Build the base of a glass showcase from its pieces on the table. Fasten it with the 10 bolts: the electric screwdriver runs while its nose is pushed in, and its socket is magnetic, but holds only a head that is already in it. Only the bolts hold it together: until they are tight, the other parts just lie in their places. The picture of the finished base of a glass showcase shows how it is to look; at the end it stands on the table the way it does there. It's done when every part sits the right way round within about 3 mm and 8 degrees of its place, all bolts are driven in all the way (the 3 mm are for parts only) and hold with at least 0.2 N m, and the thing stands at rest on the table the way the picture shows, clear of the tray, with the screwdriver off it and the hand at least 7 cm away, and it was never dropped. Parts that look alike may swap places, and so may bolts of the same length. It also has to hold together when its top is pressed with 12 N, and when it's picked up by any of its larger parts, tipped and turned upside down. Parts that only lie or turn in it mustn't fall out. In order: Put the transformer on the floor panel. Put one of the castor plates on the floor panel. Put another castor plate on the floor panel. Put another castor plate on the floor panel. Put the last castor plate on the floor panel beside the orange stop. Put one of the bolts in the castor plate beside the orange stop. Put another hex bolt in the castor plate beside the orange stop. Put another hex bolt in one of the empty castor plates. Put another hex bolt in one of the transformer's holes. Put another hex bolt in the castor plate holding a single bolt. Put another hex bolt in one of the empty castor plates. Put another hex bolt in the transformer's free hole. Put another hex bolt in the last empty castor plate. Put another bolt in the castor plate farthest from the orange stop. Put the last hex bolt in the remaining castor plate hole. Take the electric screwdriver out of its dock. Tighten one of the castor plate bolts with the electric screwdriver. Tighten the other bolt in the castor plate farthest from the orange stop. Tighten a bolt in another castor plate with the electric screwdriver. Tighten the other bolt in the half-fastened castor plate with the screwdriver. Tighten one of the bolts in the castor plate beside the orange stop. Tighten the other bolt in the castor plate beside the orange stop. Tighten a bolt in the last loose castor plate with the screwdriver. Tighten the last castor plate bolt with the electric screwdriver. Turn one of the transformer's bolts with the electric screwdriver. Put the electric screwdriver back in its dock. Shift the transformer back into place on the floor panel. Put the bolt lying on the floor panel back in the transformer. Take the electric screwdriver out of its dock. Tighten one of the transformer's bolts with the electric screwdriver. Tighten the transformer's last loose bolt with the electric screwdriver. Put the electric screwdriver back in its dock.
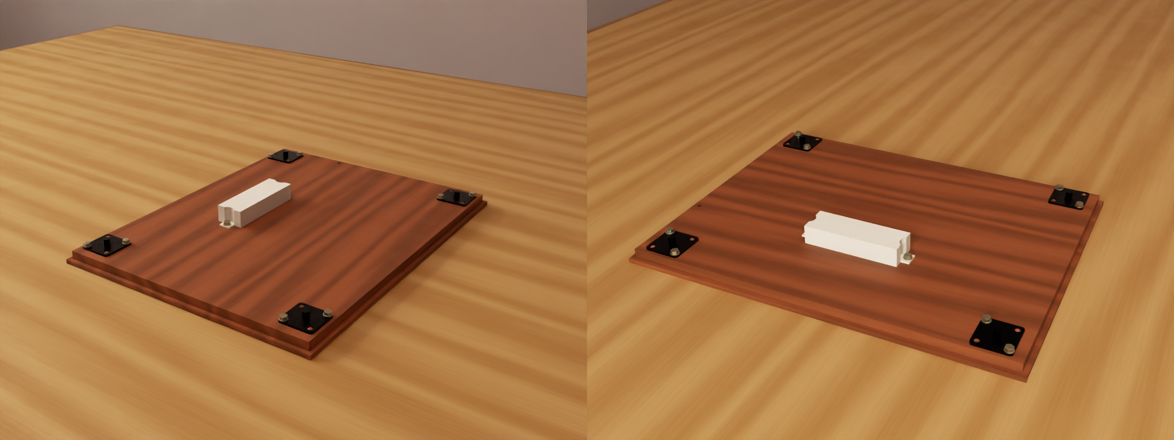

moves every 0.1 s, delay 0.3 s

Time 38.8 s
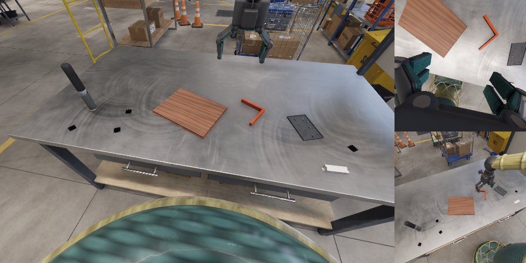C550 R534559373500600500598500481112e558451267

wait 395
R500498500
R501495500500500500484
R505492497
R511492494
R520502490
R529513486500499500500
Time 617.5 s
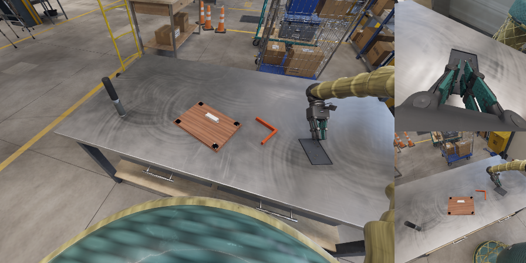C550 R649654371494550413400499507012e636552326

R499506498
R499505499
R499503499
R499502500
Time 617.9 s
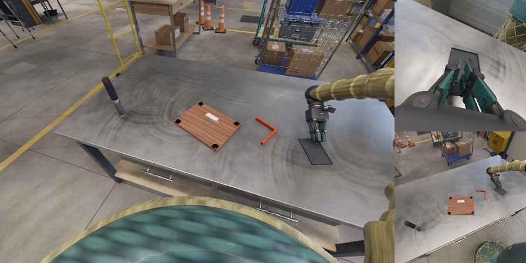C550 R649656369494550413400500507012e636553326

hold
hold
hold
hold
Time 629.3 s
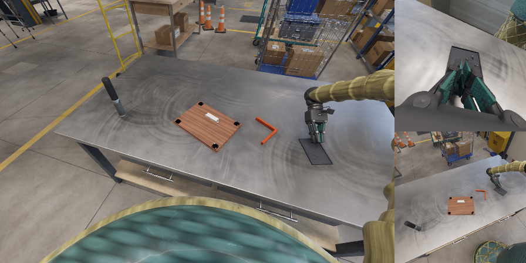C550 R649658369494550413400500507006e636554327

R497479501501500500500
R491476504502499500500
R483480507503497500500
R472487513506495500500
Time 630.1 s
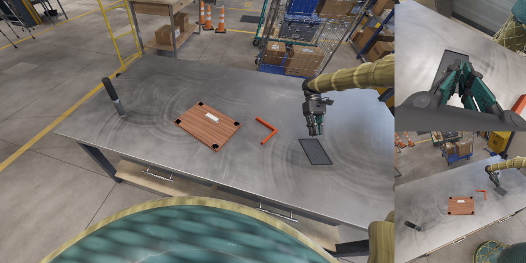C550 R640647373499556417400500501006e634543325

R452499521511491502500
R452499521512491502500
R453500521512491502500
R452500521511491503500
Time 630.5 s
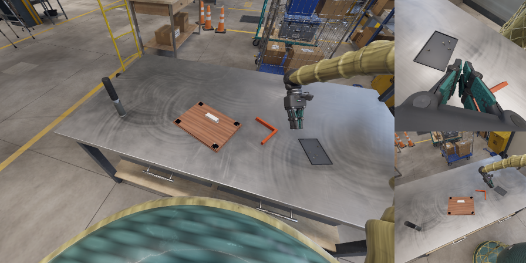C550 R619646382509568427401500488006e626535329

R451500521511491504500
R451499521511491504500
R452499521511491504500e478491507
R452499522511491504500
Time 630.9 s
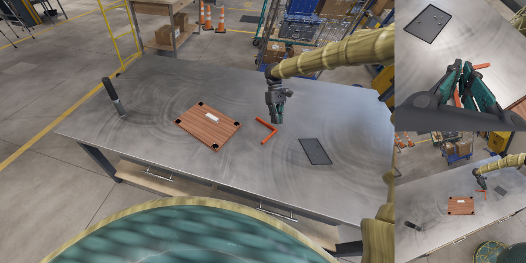C550 R598646391516579441403500474006e617530332

R453500523511491504500
R454500523510491505500
R455500522510491506500
R453500522510491506500
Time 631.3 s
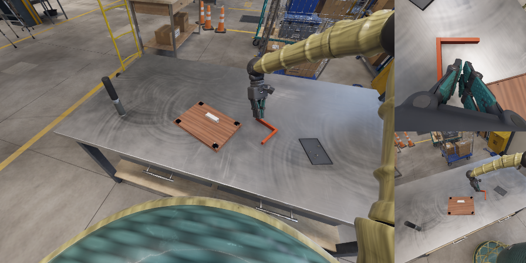C550 R578645401518588457408500461006e608526335

R452501521510491506500e481499507
R452501521510491506500
R453501522510491507500
R454501524510491508500
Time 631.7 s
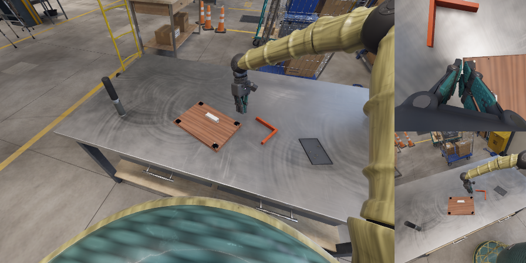C550 R557645411516595472414499448006e600526338

R455500526509491508500
R455500526509491508500e483509508
R457503524509491508500
R459507522508492507500
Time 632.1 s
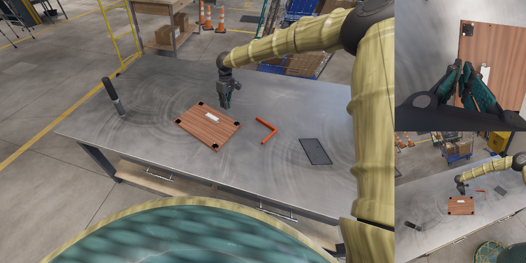C550 R537646421509599488422499437006e592528342

R464511519507493507500
R472516514505494506500
R482514510504496504500
R491511505
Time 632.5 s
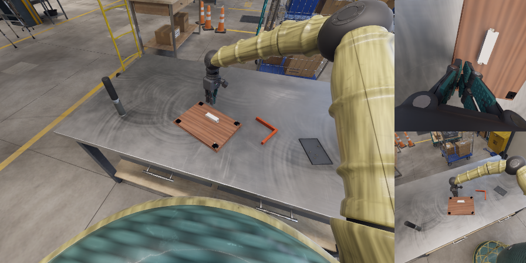C550 R518647431499600499431499428006e584533346

R497506502501499501500
hold
R501501500
hold
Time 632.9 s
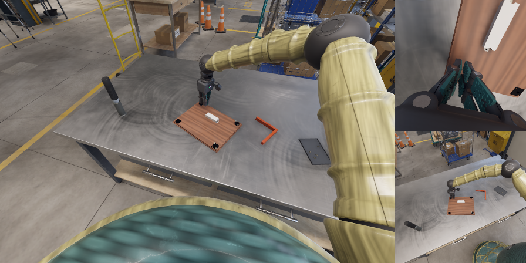C550 R511653434495600504435499424006e581539349

hold
hold
hold
hold
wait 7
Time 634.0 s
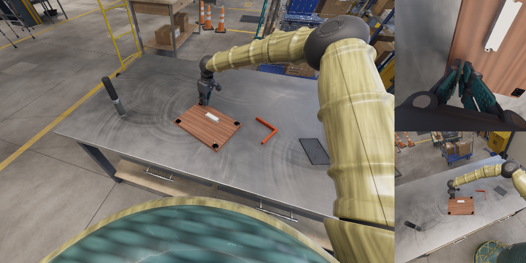C550 R511653434494600504435499424006e581540349

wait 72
R500500500
R500501501
R500502501
R500503500
R501505499
R501506499
R500506500
R500505500
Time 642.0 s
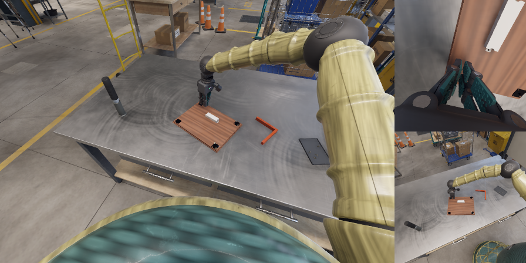C550 R511654435494600504435499424006e581541349

R500504500
R500504500
R500503499
R500503499
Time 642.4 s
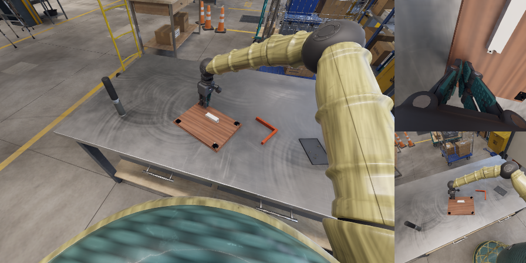C550 R511657434494600504435499424006e581542349

R500503500
hold
hold
hold
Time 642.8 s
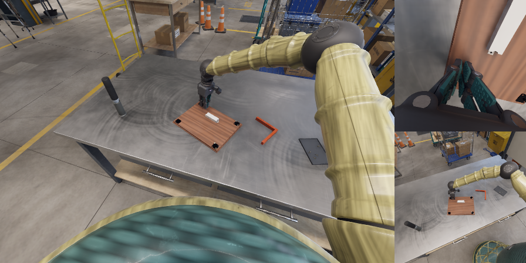C550 R511658434494600504435499424006e581543350

hold
hold
hold
hold
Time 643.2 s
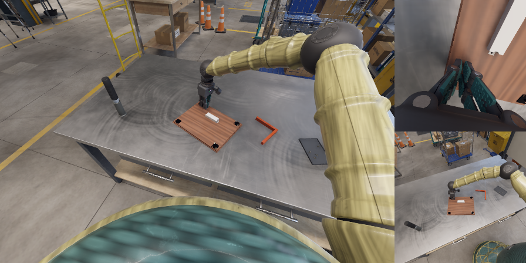C550 R511659434494600504435499424006e581543350

hold
hold
hold
hold
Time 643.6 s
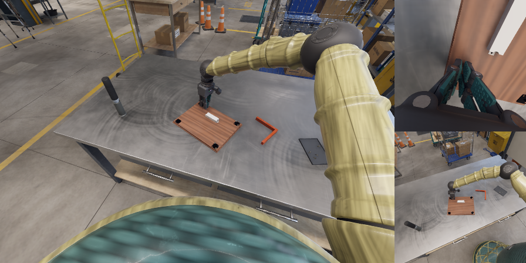C550 R511659434494600504435499424006e581543350

hold
hold
hold
hold
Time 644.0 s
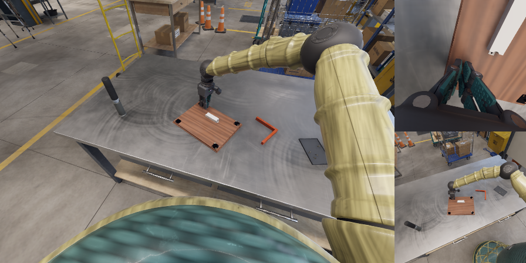C550 R511659434494600504435499424006e581543350

hold
hold
hold
hold
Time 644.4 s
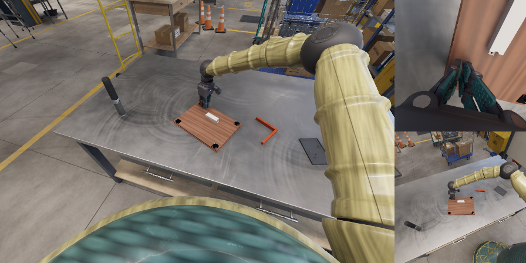C550 R511659434494600504435499424006e581543350

hold
hold
hold
hold
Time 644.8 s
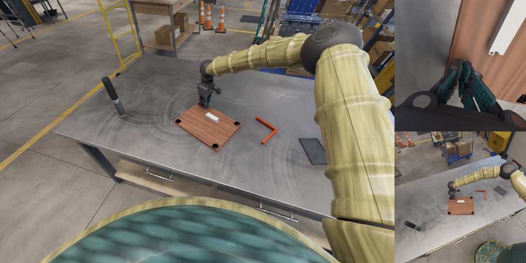C550 R511659434494600504435499424006e581543350

hold
hold
hold
hold
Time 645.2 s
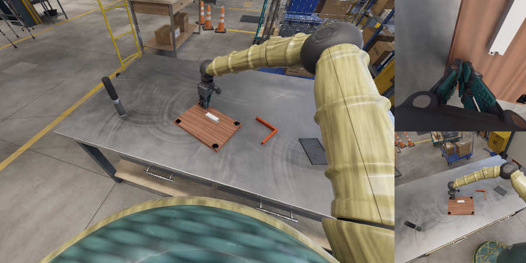C550 R511659434494600504435499424006e581543350

hold
hold
hold
hold
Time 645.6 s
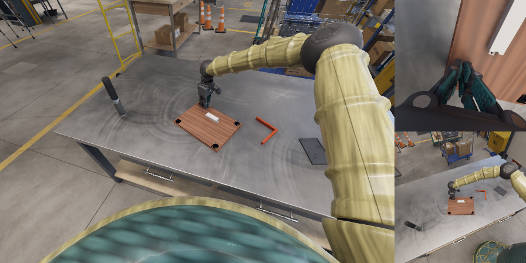C550 R511659434494600504435499424006e581543350

hold
hold
hold
hold
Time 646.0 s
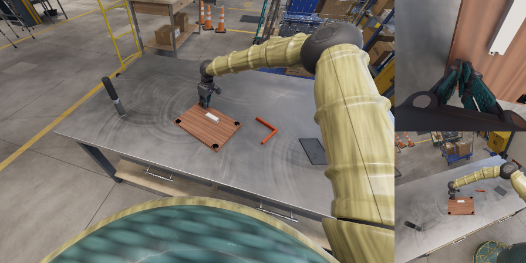C550 R511659434494600504435499424006e581543350

hold
hold
R499500500500500500514
R499500500500500500507e497497500
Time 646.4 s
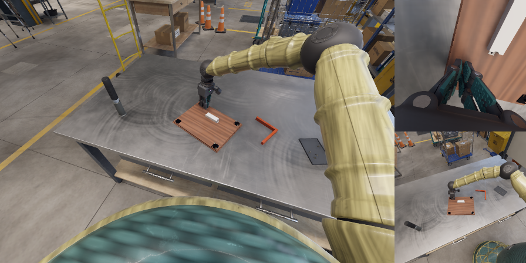C550 R511659434494600504435499424006e581543350

hold
R500501500
hold
hold
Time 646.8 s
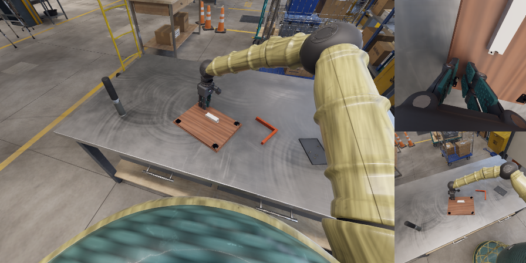C550 R511659434494600504435499424020e580543350

hold
hold
hold
hold
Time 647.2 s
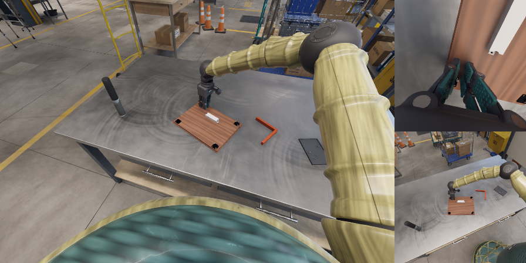C550 R511659434494600504435499424013e580543350

hold
hold
hold
hold
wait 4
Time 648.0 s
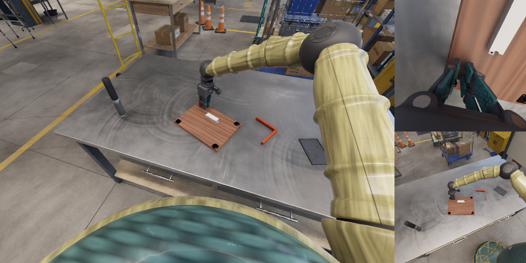C550 R511659434494600504435499424013e580543350

hold
hold
hold
hold
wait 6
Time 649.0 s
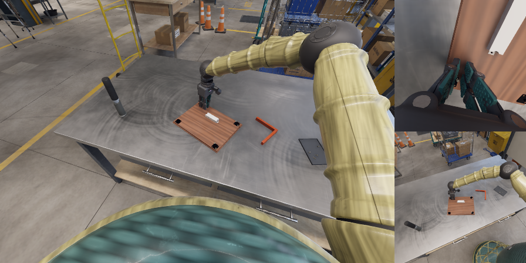C550 R511659434494600504435499424013e580543350

hold
hold
hold
hold
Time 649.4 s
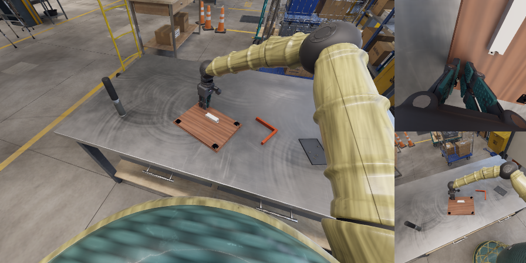C550 R511659434494600504435499424013e580543350

hold
hold
hold
hold
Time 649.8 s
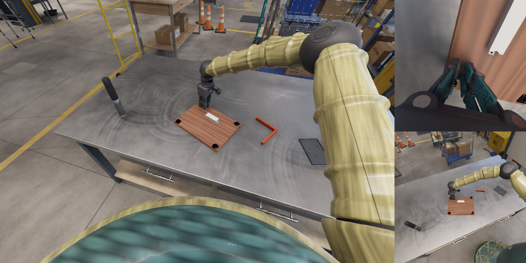C550 R511659434494600504435499424013e580543350

hold
hold
hold
hold
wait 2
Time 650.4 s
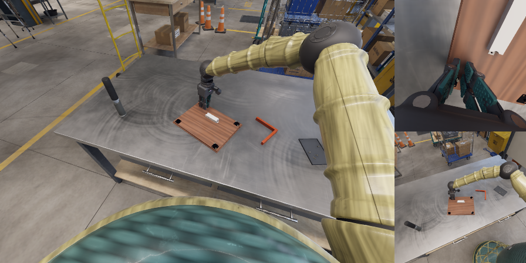C550 R511659434494600504435499424013e580543350

hold
hold
hold
hold
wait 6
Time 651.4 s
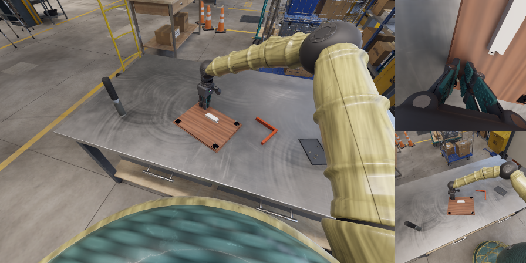C550 R511659434494600504435499424013e580543350

hold
hold
hold
hold
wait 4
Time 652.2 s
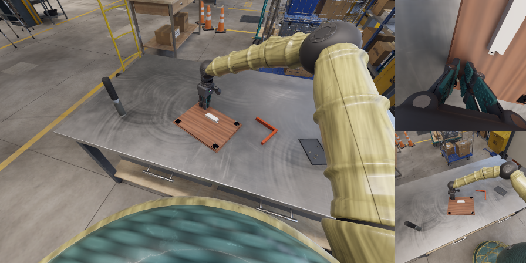C550 R511659434494600504435499424013e580543350

hold
hold
hold
hold
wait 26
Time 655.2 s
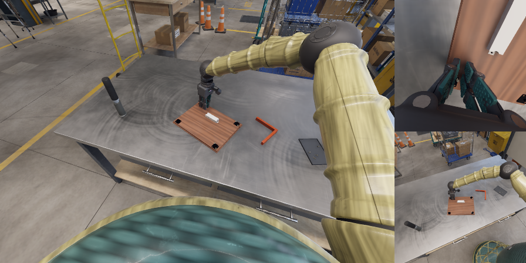C550 R511659434494600504435499424013e580543350

hold
R500499500
R501497500
R502491499
R504483497500499499503
R511481494499498498500
R519483490497496496497
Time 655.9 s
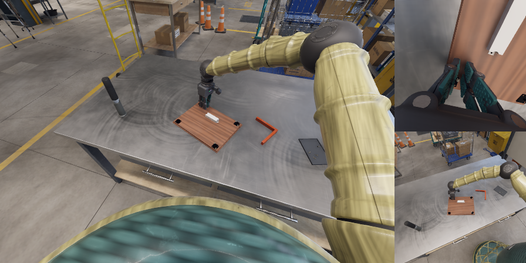C550 R512658434494600504435499424013e580543349

R529489486496493495500
R538493483495491493500
R544497479494490492500e517488491
R547497479494490491500
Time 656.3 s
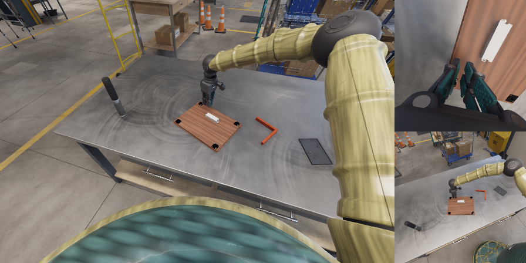C550 R518651431498600501439500421011e584537347

R547497478494490490500
R547498477494490490500
R547499477495489489500
R548499477495489489500
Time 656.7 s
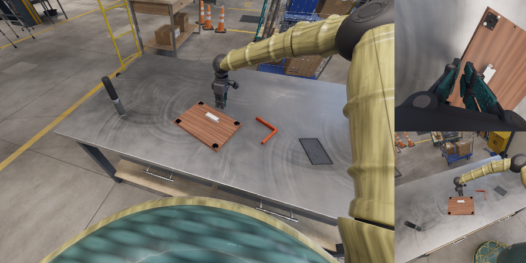C550 R537649422510599494451500413012e592531343

R547498477495490489500e511483489
R546498477496490489500
R545498477497489489500
R546499476497489489500
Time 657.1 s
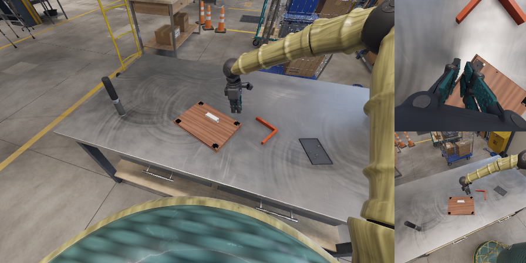C550 R557648412526596491465500406012e600526338

R547499476497490489500
R546500476498490488500
R545499476499489488500e504482488
R544498476499489489500
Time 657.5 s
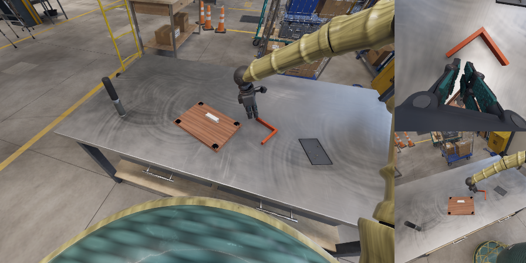C550 R577648402542591492481500402012e605519333

R544498476499490489500
R545499476499490488500
R545499476500489488500
R544498475501489489500
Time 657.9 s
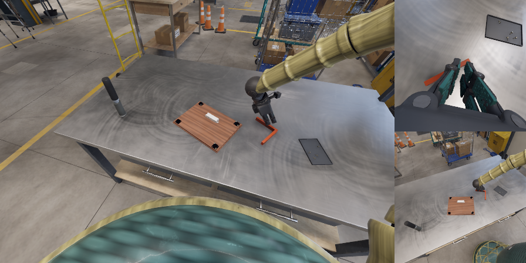C550 R597648392556583499496501400012e609512327

R544498474501490489500
R544498475501490489500
R544498475502490489500
R544498474503489489500
